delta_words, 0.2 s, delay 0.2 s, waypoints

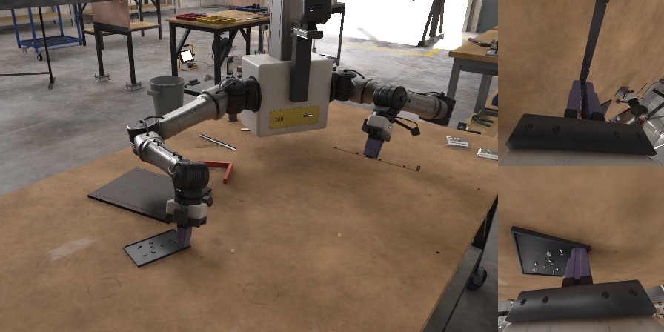R -157 685 981, -10 94 -32, 95 1 -30, 0. L 372 538 1237, -30 86 -40, -53 -50 -68, 7. Base. Camera 705, 1 43 90, 100 -2 0

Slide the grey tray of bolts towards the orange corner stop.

R right 61 down 14 away 31 tipaway 1 ccw 1 tipright 1 open 1 L down 1 tipaway 0 close 7 B500500500
